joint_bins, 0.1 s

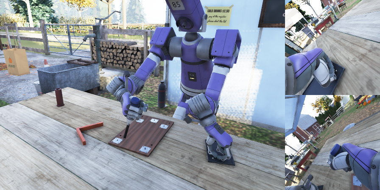R joints 75 12 -26 76 79 -58 35, 620 60 171, -26 92 -29, 96 24 -12, 0, tips 35 64 103, 20 38 68, 6 37 68, -9 33 62. L joints 53 -5 6 100 -45 -104 59, 511 307 3, 0 2 -100, -15 -99 -2, 0, tips 18 -41 105, 19 -54 107, 6 -44 64, -10 -42 56. Torso joints 353. Base. Camera 1186 430 498, -77 -54 -35, -58 82 0

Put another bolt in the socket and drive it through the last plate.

127 128 129 130 131 127 128 0 128 126 129 128 128 128 128 128 128 128 128 128 128 133 123 132 134 123 123 0 128 127 127 128 128 128 128 128 128 128 128 128 128 128 128 128
